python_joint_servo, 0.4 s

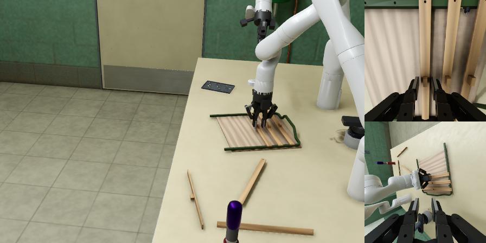R joints -43 17 -25 108 -37 76 34, 400 -256 300, 0 71 -70, 1 -70 -71, 26. L joints 54 43 10 97 -10 41 36, 389 -30 47, 0 0 -100, -96 -26 0, 26. Camera 543 1535 884, 9 -87 -48, -99 -12 3
right.servo_j([-0.747, 0.295, -0.428, 1.892, -0.644, 1.329, 0.600])
right.gripper.move(0.026)
left.servo_j([0.937, 0.746, 0.170, 1.699, -0.173, 0.715, 0.625])
left.gripper.move(0.026)

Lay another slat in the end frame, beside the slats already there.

left.servo_j([0.933, 0.695, 0.179, 1.696, -0.162, 0.769, 0.641])
left.gripper.move(0.034)
